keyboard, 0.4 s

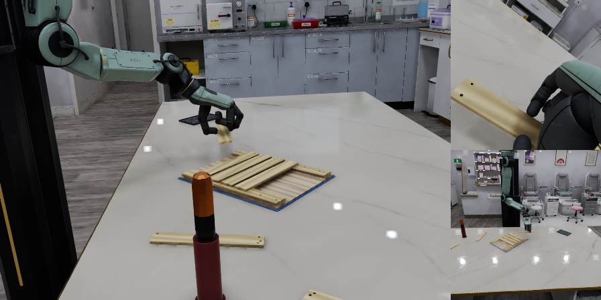R -24 382 1306, 13 99 6, 99 -13 6, 17, tips 23 31 128, 23 81 130, 8 54 76, -13 52 68. Base. Camera 445, -2 32 95, 100 5 0

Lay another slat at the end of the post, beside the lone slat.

> d1 f4 s35 i1 e16 l1 x15
